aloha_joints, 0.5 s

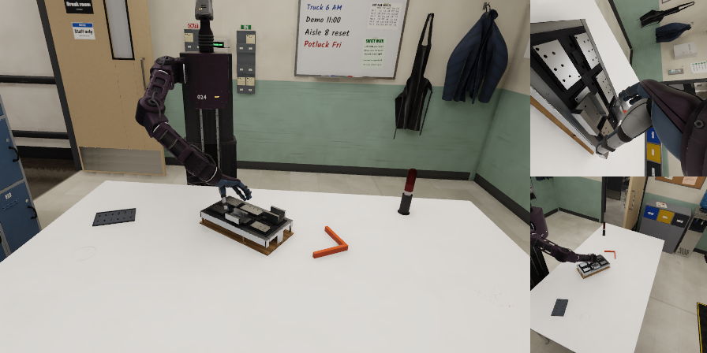R joints 71 13 -109 57 -37 42 46, 526 67 130, 38 35 -85, -68 74 0, 81, tips 13 -10 103, 18 88 105, 3 90 105, -11 90 102, -24 87 86. Torso joints 776. Base. Camera 1510 -32 671, -90 18 -41, 19 98 2
[1.242, 0.233, -1.909, 0.995, -0.639, 0.731, 0.807, 1.00, 0.013, -0.010, 0.103, 0.018, 0.088, 0.105, 0.003, 0.090, 0.105, -0.011, 0.090, 0.102, -0.024, 0.087, 0.086, 0.776, 0.000, 0.000, 0.000]

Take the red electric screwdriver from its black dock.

[1.410, 0.310, -1.946, 1.212, -0.651, 0.697, 0.967, 1.00, 0.013, -0.010, 0.103, 0.018, 0.089, 0.105, 0.004, 0.090, 0.105, -0.011, 0.090, 0.102, -0.024, 0.087, 0.086, 0.776, 0.000, 0.000, 0.000]
